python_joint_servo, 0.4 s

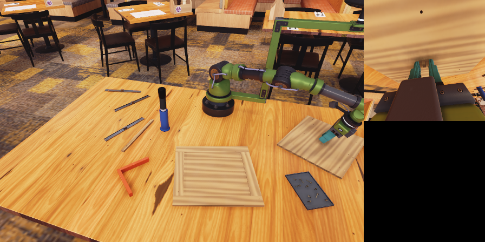R joints -60 73 40 41 -71 120 -17, 131 496 26, -19 -36 -91, 88 -48 0, 24. Camera 1059 164 720, -75 -26 -60, -31 95 -2
arm.servo_j([-1.052, 1.281, 0.701, 0.707, -1.241, 2.099, -0.302])
arm.gripper.move(0.024)

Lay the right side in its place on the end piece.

arm.servo_j([-1.052, 1.280, 0.701, 0.707, -1.241, 2.101, -0.303])
arm.gripper.move(0.002)
